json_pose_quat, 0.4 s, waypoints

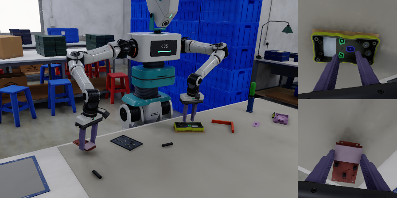R 335 -590 806, -16 -6 -98, 39 -92 -1, 61. L 382 21 824, -16 5 -99, -31 -95 0, 40. Base. Camera 1413 -984 1401, -78 54 -31, 56 83 3
{"right": {"position": [0.335, -0.590, 0.806], "rotation": [0.014, 0.976, 0.200, -0.086], "gripper": 0.061}, "left": {"position": [0.382, 0.021, 0.824], "rotation": [0.014, -0.984, 0.157, 0.083], "gripper": 0.040}, "base": [0.000, 0.000, 0.000]}

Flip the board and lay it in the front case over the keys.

{"right": {"position": [0.353, -0.513, 0.828], "rotation": [-0.014, 0.959, 0.280, 0.034], "gripper": 0.058}, "left": {"position": [0.387, 0.036, 0.831], "rotation": [-0.012, -0.969, -0.050, 0.241]}}
